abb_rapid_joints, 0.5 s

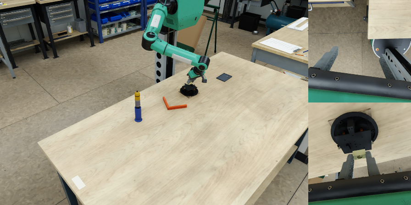R joints 61 56 -77 85 -87 99 39, 511 -393 104, -47 9 -88, -18 -98 -1, 27. L joints 60 103 -42 129 -73 100 19, 337 475 407, 0 0 -100, -19 -98 0, 92. Torso joints 693. Base. Camera 1387 -1555 960, -59 55 -59, 68 73 0
T_ROB_R: MoveAbsJ [60.7,55.8,-77.5,84.6,-86.7,98.9,38.7], vmax, fine, tool0;
T_ROB_R: g_MoveTo 26.9;
T_ROB_L: MoveAbsJ [60.2,103.1,-41.9,129.1,-72.9,100.2,19.3], vmax, fine, tool0;
T_ROB_L: g_MoveTo 92.4;
Set_torso [692.7];
Set_base [0.0,0.0,0.0];

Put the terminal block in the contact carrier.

T_ROB_R: MoveAbsJ [59.2,54.6,-77.9,84.4,-87.4,97.2,39.5], vmax, fine, tool0;
T_ROB_R: g_MoveTo 17.6;
Set_base [0.0,0.2,0.0];
